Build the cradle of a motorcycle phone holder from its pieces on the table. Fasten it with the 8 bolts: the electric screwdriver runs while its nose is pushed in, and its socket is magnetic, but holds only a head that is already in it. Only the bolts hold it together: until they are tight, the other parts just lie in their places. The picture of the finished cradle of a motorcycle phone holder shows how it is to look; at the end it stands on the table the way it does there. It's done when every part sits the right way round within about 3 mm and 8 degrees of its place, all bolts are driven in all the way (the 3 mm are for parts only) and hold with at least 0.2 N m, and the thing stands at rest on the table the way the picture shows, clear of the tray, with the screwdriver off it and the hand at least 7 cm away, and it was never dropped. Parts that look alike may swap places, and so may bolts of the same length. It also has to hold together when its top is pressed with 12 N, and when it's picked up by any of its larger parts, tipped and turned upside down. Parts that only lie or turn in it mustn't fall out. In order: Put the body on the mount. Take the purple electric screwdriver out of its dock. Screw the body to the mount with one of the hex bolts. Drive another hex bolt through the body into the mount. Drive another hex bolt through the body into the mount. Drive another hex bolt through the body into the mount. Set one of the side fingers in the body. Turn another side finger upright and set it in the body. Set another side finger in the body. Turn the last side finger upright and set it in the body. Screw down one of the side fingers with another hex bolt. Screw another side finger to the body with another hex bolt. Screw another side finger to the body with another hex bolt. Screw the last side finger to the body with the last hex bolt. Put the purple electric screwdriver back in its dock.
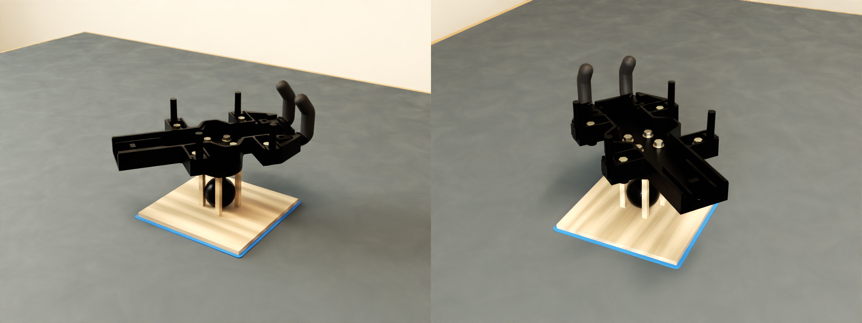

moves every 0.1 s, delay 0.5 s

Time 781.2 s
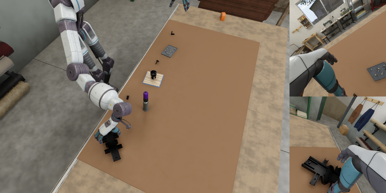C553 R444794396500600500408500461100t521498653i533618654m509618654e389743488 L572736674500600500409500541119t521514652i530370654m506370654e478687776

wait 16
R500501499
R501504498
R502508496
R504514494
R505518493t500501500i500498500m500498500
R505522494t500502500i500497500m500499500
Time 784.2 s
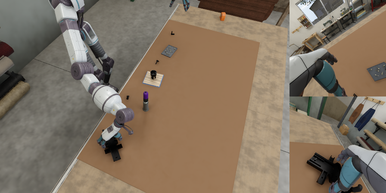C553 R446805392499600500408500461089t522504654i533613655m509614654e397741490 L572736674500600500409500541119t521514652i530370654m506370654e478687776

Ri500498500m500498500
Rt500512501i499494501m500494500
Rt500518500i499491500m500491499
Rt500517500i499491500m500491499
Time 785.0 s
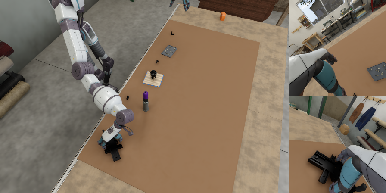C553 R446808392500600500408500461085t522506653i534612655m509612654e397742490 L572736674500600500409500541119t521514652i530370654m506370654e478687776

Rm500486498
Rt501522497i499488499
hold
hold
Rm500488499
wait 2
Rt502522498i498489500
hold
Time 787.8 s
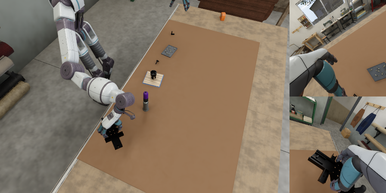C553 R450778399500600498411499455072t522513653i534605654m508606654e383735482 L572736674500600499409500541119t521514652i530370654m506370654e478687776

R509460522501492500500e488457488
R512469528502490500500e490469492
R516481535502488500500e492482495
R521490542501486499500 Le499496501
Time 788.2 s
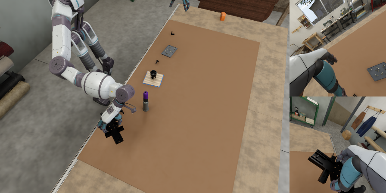C553 R451765402499600499413499450072t522513653i534605654m508606655e375717472 L572736674500600500409500541119t521514652i530370654m506370654e478687776

R524497546501484500500
R525498547501483500500
R525500548501483500500
R525497549501483500500m502488498
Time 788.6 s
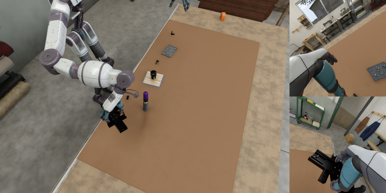C553 R455751413500600499420499440072t522513653i534605654m508606655e370699466 L572736674500600500409500541119t521514652i530370654m506370654e478687776

R524496549501484500500i497489500e509502500
R523498549501484500500
R523499548501483500500
R524498547501483500500e514503502
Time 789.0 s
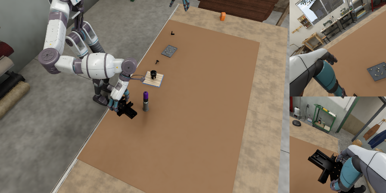C553 R465750431500600499436499423072t522513653i534605654m508606655e369697466 L572736674500600500409500541119t521514652i530370654m506370654e478686776

R524500547501483500500
R524499546501484500500
R523498547501484500500
R522497548501484500500e520503504
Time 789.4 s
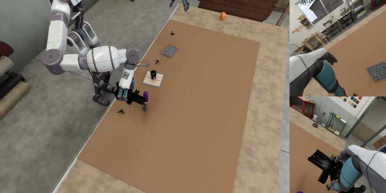C553 R474749449500600499453499412072t522513653i534605655m509606655e372699467 L572736674500600500409500541119t521514652i530370654m506370654e478687776

R522498549500483500500
R522498548500483500500
R523500548501483500500e524505507
R524499547501483500500
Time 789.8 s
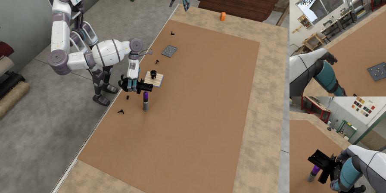C553 R483749468500600500476500403072t522513653i534605655m509606655e379702468 L572736674500600500409500541119t521514652i530370654m506370654e478687776

R524498548500484500500
R524499549500484500500e529504509
R523498549501483500500
R522497548501483500500
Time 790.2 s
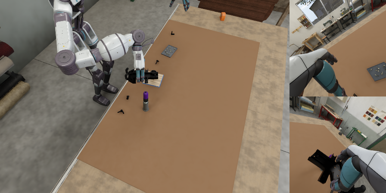C553 R494749491500600499502499400072t522513653i534605655m509606655e388704470 L572736674500600500409500541119t521514652i530370654m506370654e478687776

R520500544501485500500e526503511
R519504539500487499500
R515510530500490499500
R511516521501492500500
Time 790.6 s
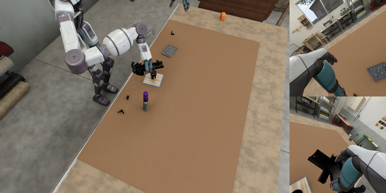C553 R504749511500600499526499403072t522513653i534605655m509606655e400706474 L572736674500600500409500541119t521514652i530370654m506370654e478687776

R506521513501495500500
R503523507e501508503
R502524505500498500500
R502524504
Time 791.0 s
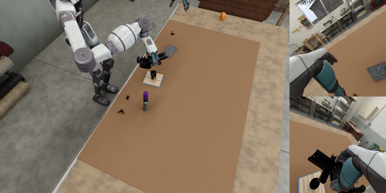C553 R511750526500600499543500410072t522513653i534605655m509606655e411707478 L572736674500600500409500541119t521514652i530370654m506370654e478687776

R501526505500498500500
R501525506
R502524505500498499500e500509504
R502525505
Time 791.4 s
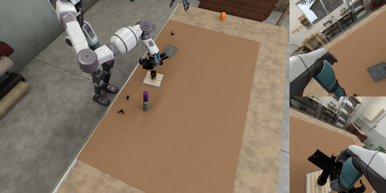C553 R514759533500600500551500414072t522513653i534605655m509606655e414712481 L572736674500600500409500541119t521514652i530370654m506370654e478687776

R502524504500498500500
R502525506
R502523505500499500500e501508505
R502520505500499499500
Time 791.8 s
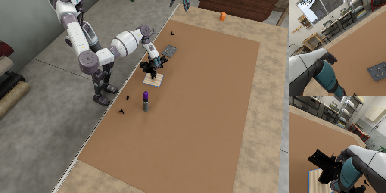C553 R515770536499600500553500415072t522513653i534605655m509606655e413716483 L572736674500600500409500541119t521514652i530370654m506370654e478687776

R502514503500499499500
R500511503500499500500
R500505502
hold
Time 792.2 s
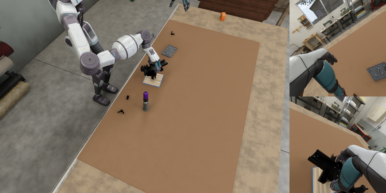C553 R516781537499600500555501416072t522513653i534605655m509606655e413721485 L572736674500600500409500541119t521514652i530370654m506370654e478687776

Rm501488497
hold
hold
hold
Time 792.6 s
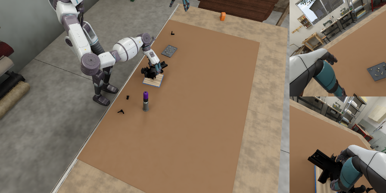C553 R517787539500600500556500417072t522513653i534605655m509606655e413724486 L572736674500600500409500541119t521514652i530370654m506370654e478686776

hold
hold
hold
hold
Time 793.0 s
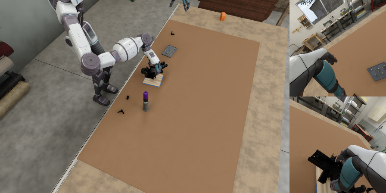C553 R517787539500600500556500417072t522513653i534605655m509606654e413724487 L572736674500600500409500541119t521514652i530370654m506370654e478686776

hold
hold
hold
hold
hold
hold
hold
hold
hold
hold
hold
hold
hold
hold
hold
hold
hold
Rm502488498
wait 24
R500499499499499501500
R500500497
R500501496499499502500
R499501496498499503500
R499501497498499503500
R500500497498499502500
R500501498
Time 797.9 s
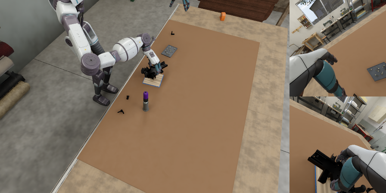C553 R517787539500600500557500418072t522513653i534605655m509606654e413724487 L572736674500600500409500541119t521514652i530370654m506370654e478686776

R500501499
hold
R500501500
hold
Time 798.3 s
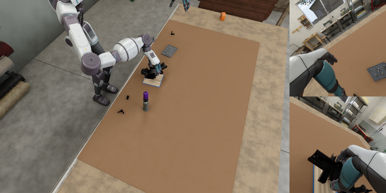C553 R517788537496600498558500418072t522513653i534605655m509606654e414723487 L572736674500600500409500541119t521514652i530370654m506370654e478686776

R500501500
R500500500
R499501500
hold
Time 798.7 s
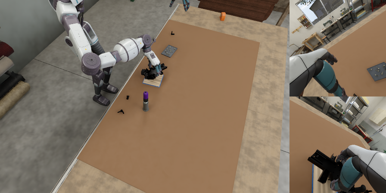C553 R516789536495600497558500419072t522513653i534605655m509606654e414724487 L572736674500600500409500541119t521514652i530370654m506370654e478686776

R500499500
hold
hold
hold
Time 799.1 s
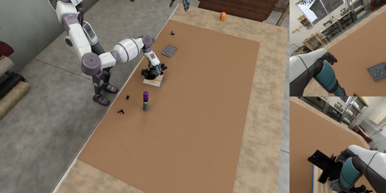C553 R517790536496600497558500419072t522513653i534605655m509607654e414724487 L572736674500600500409500541119t521514652i530370654m506370654e478686776

hold
hold
hold
hold
hold
hold
hold
hold
hold
hold
hold
hold
hold
hold
hold
hold
hold
hold
hold
hold
hold
hold
Rt501522498
hold
hold
hold
hold
hold
hold
hold
Ri497489499
R500499501
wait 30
Rt502523498
hold
hold
hold
R500500500t501518498i497491500m501490498
Rt500507500i499497500m500496499
Rt500499500i500501500m500501500
hold
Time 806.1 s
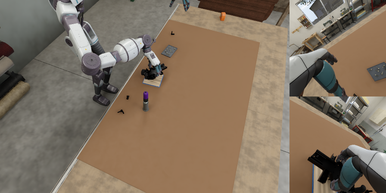C553 R517790537495600497558500419072t522513653i534605655m509606654e414724487 L572736674500600500409500541119t521514652i530370654m506370654e478686776

Ri500501500m501501500
Rt500499500i500501500
Rt500498500i500502500m500502500
Rt500493500i500506500m500506500
Rt500490500i499509500m500510500
Rt499491500m500508500
Ri500503500m500503500
Rm500499500
hold
R500497500
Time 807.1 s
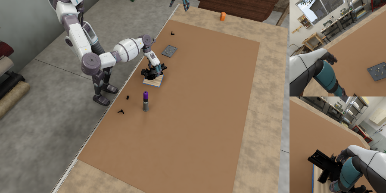C553 R517790537495600497558500419085t522506654i534612655m509612654e414724487 L572736674500600500409500541119t521514652i530370654m506370654e478686776

R500494501
R500485500
R500476499
R500469499
R499469500e504486496
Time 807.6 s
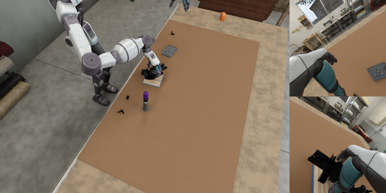C553 R517790537495600497558500419097t521499654i534616655m509617654e414724487 L572736674500600500409500541119t521514652i530370654m506370654e478686776

R500474500
R500482500
R500492501
R500496500
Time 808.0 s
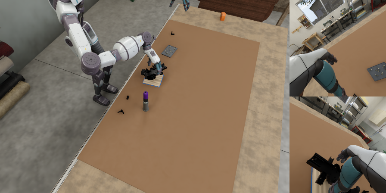C553 R517782536496600496558500419097t521499654i534616655m509617654e414722486 L572736674500600499409500541119t521514652i530370654m506370654e478686776

hold
hold
hold
hold
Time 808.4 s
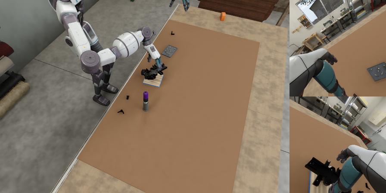C553 R516773537496600497558500419097t521499654i534616655m509617654e415718485 L572736674500600500409500541119t521514652i530370654m506370654e478686776

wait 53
Li499500500m500503500
Li497500500m500524497
Li494500500m501557479
Li493500499m502566451
Lm502545446
Lm502517463
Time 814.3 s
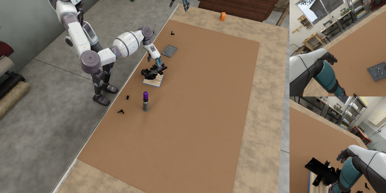C553 R516773537495600497558500419097t521499654i534616655m509617654e415717485 L572736674500600500409500541119t521514652i530370654m506370654e478686776

hold
Lm500501495
hold
hold
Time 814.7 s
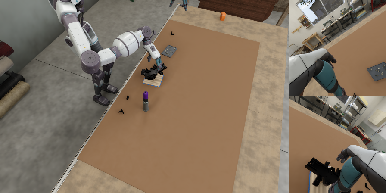C553 R516773537495600497558500419097t521499654i534616655m509617654e415717485 L572736674500600500409500541088t521514652i523373654m507438618e478686776

hold
hold
hold
hold
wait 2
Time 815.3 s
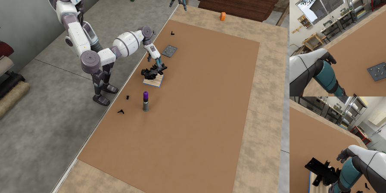C553 R516773537495600497558500419097t521499654i534616655m509617654e415717485 L572736674500600500409500541083t521514652i522374654m508446593e478686776

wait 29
R500499499t500501500i500498500m500497500 L500501499t500498501i500503501
R500496494t500505500i500494500m500494500 L499506497500501500500t500495501i500506500
R498492488500498500500t500508500i500491500m500491500 L498513493500502500500t500491501i500509500
R495487478500496500500t500510500i500495500m500495500 L497523488500503500500t500489501i500509500
R492484469500495500500t500503500i500495500m500495500e475482482 L496531483500504500500t500489501i500509500
R490484460500494500500t500503500i500496500m500496500 L495540479500505500500i500510500
R489487455501493500500t500503500 L494544478500506500500t500496499i500511496
R488491452501493500500e459483480 L494546478500506500500t499494499i500511490
R489493451500493500500t500500499i500499500 L494545478500506499500t500491499i502510485
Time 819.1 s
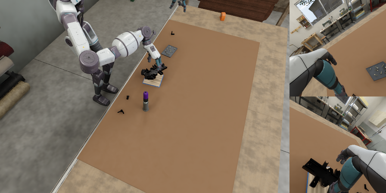C553 R516770534495600496560500420084t521505654i534609655m509609654e414716483 L571740672500600500410500543073t522508653i522383655m508446593e478687776

R489494450500492500500t500504500i500496500m500496500 L492546478500506499500t500491498i502508485
R489494450500492500500t500509500i499494500m500494500e460484487 L492545478500506500500t501491493i502508491
R489492450500492499500t500501500i500501500m500501500 L493545477500506500500t502490485i502509496
R489489451501493499500i500503500m500503500 L494545476500506500500t502490482i501510499e509521484
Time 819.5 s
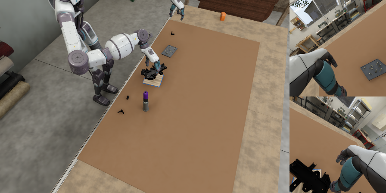C553 R512765517495600496567500426075t521510654i534605655m509605654e402709476 L569756664499600500413500549055t522497654i522398652m508446593e481694772

R490489453501493499500 L494544478499505500500t501491487i501510500
R491489455501493499500t500498500 L495541481499505499500t500491494i501510500
R492491459502494499500 L494539483500505499500t500490499i500505500
R492492462503495498500e477488497 L495534484500505499500i500504500
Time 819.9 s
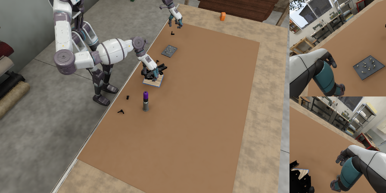C553 R507762496495600495575500434064t522516653i533600655m509601654e386703469 L567775655500600500418500557036t522484649i525410636m508446593e485703767

R493493468503495498500 L496527486500504500500t500493500i500502500
R494494475502496498500 L496523488500503500500t500493500
R496496484501497499500 L497517492t500502499i500502499
R498497489501499499500 L499510494t501498498i501506498m500500498
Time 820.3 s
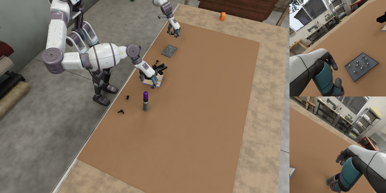C553 R504758477497600496581500442071t521512653i534604655m509604654e373697466 L564793646500600500422500563017t524472633i526423635m508446593e488712761

Lt501493496i502510495m500500496
Lt502487495i503512494
L500501500500501500500t501489496i501507496m501500496
Lt499502503i498490504m500500503
